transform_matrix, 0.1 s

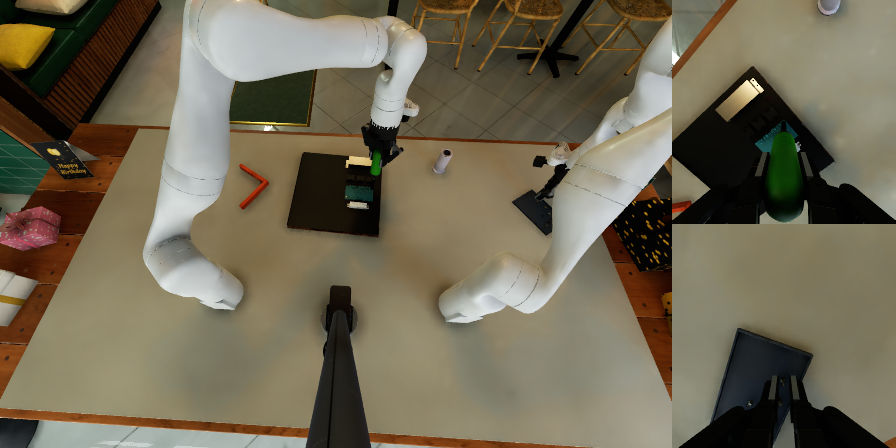R 430 -654 49, 0 -1 -100, 81 -59 0, 11. L 433 -91 190, 0 -1 -100, -70 -72 1, 31. Camera -98 3 805, 45 2 -89, 5 -100 0
right matrix: 0.589 0.808 -0.004 0.430 0.808 -0.589 -0.006 -0.654 -0.007 0.000 -1.000 0.049; gripper: 0.011
left matrix: 0.717 -0.697 0.002 0.433 -0.697 -0.717 -0.013 -0.091 0.010 0.008 -1.000 0.190; gripper: 0.031

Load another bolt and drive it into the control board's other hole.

left matrix: 0.717 -0.697 0.002 0.434 -0.697 -0.717 -0.012 -0.090 0.010 0.008 -1.000 0.189; gripper: 0.022
